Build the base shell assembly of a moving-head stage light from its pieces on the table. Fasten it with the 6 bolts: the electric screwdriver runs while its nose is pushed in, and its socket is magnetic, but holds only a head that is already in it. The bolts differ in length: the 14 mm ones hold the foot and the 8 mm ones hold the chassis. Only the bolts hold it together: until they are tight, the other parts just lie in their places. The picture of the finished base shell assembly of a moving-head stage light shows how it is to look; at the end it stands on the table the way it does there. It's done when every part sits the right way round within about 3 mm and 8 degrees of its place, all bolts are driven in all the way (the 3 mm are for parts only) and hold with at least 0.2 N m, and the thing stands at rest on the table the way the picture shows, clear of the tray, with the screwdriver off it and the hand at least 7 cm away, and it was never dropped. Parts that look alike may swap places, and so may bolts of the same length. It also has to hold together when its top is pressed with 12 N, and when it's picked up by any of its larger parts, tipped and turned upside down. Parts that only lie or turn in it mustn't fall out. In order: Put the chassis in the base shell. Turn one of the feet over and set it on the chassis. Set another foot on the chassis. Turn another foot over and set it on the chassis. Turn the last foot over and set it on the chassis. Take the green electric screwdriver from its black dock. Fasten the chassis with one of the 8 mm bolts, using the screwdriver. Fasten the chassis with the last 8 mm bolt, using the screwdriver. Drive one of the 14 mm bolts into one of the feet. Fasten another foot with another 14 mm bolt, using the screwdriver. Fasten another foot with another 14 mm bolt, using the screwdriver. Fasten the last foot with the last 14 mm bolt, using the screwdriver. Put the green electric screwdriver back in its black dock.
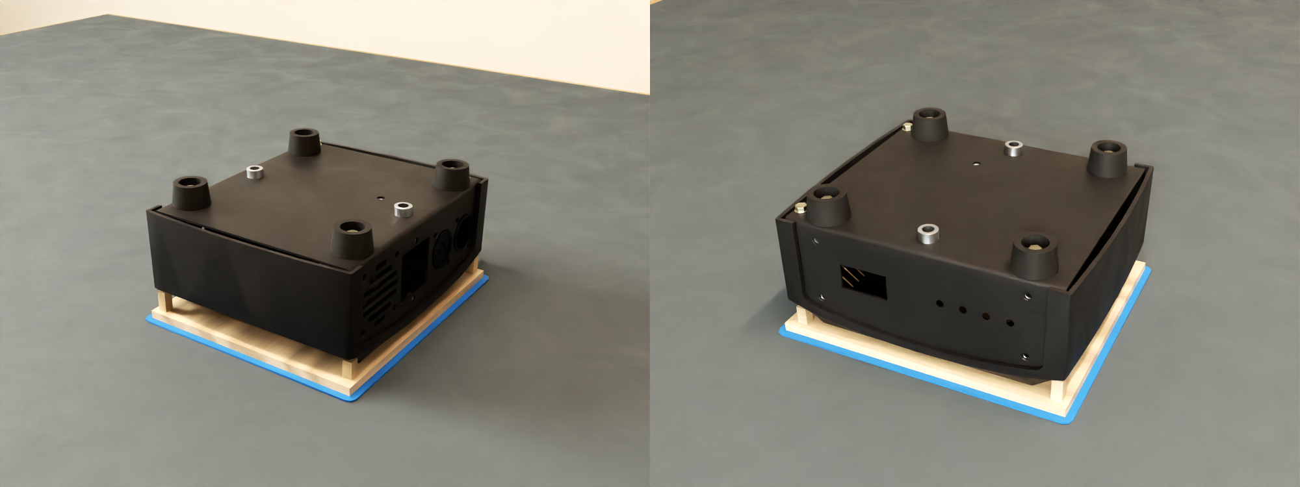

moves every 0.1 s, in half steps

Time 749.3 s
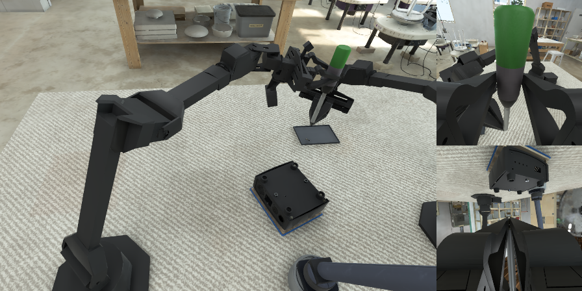C546 R571614379453538421585496447001 L576574380598520495494503400032

R492460493503498510500 L498494499504500500500
R490426492506498517500 L499522502502500505500
R491404490507498522500 L500538504501502509500
R491402490 L500542504
R491418490508500518500 L500528504502500507500
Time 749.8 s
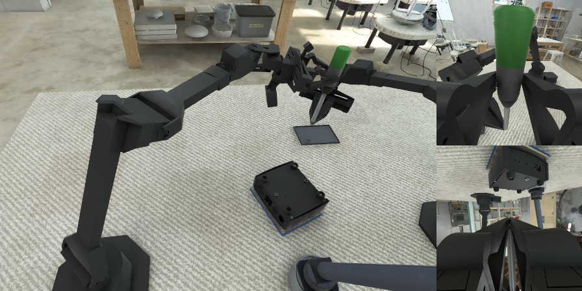C546 R571614379453538420585495447002 L576575380598520494494503400032

R492448493506500513500 L499504502504500501500
R494470493505498508500 L498486499505500498500
R496484494504498506500 L496476499
R496488494502498505500 L497474497506500496500
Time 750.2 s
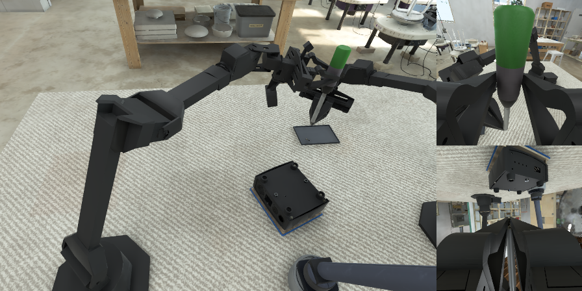C546 R571614379453539421585496448002 L576575380598520494494503400032

R494488493500500504500 L497474497
hold
hold
hold
L496472499
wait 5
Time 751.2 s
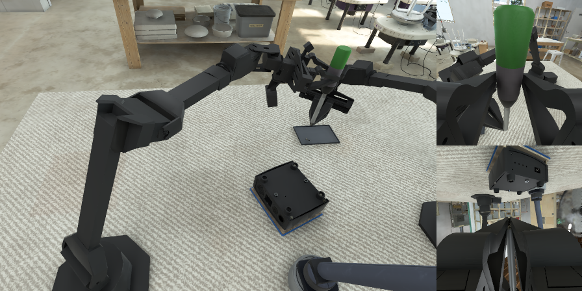C546 R571615379453538421585496447002 L576575380598520494494503400032

hold
R496484494500498504514
R495486496500500504512
R497492497501500503500
R499494497
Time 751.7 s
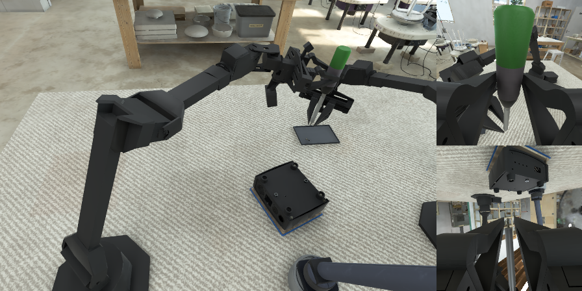C546 R571615379453538421585496447014 L576575380598521495494503400032

hold
R500492504
R504488512503500503506
R510488523
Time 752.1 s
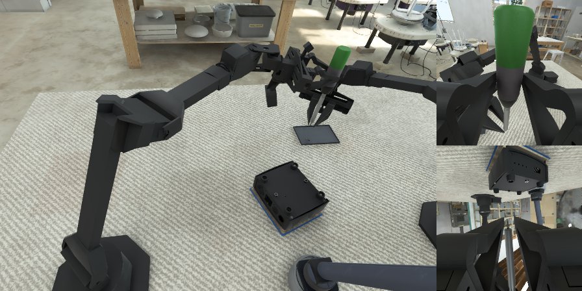C546 R571615379453538420585495447014 L576575380598521495494504400032

R517488533503500503505
R520490536
R517490533
R510490523
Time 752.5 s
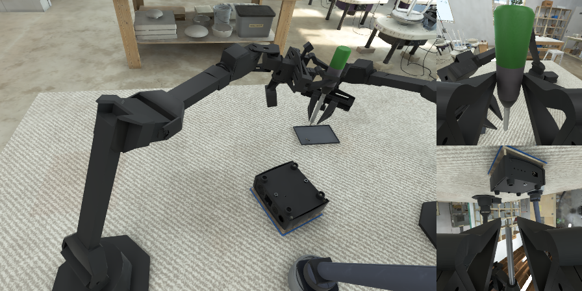C546 R574615383453538421585495447022 L576575380598521495494504400032

hold
hold
hold
hold
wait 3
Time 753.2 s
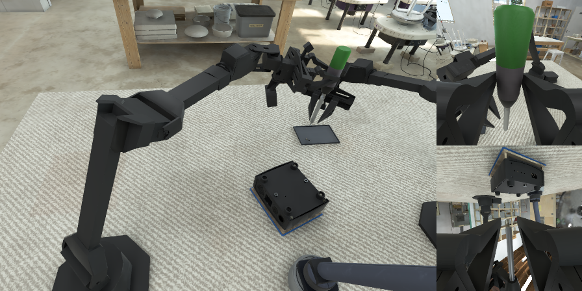C546 R574616384453538421585496447022 L576575380598521495494504400032

hold
hold
hold
hold
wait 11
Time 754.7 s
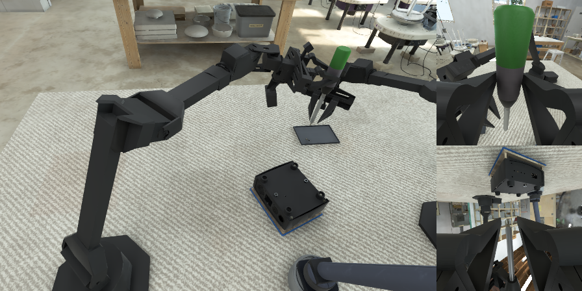C546 R574616384453538421585496447022 L576575380598521495494504400032

hold
hold
hold
hold
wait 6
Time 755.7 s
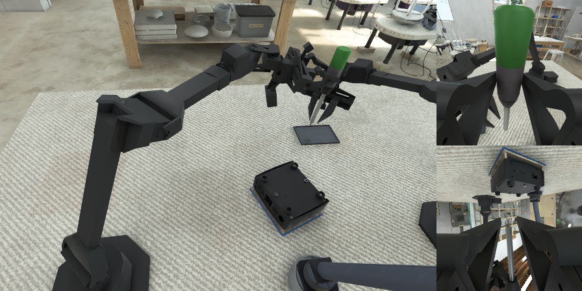C546 R574616384453538421585496447022 L576575380598521495494504400032

hold
hold
hold
hold
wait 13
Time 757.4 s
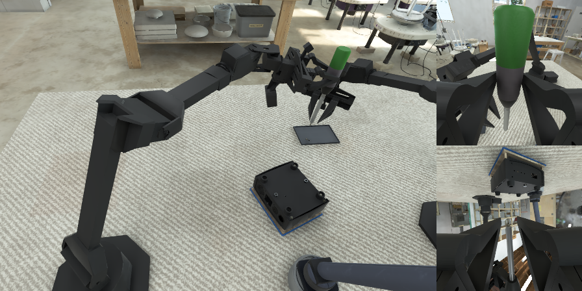C546 R574616384453538421585496447022 L576575380598521495494504400032

hold
hold
hold
hold
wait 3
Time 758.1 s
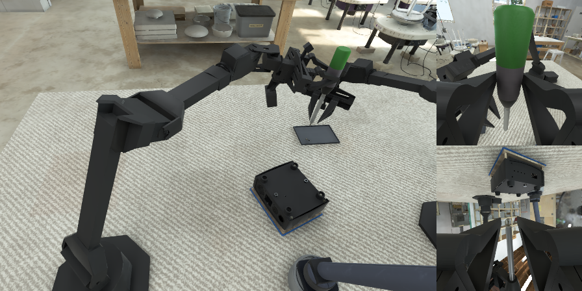C546 R574616384453538421585496447022 L576575380598521495494504400032

hold
hold
hold
hold
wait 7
